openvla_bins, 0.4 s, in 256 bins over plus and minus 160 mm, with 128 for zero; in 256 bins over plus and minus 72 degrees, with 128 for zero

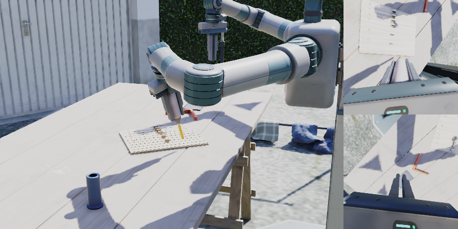R 193 -270 2073, 2 96 30, -94 12 -32, 10. L 16 -1 1601, 22 77 60, 81 -49 32, 35. Base. Camera 618, -2 -96 -29

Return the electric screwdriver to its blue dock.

128 128 128 128 128 128 20 92 133 65 121 127 132 0 128 128 128
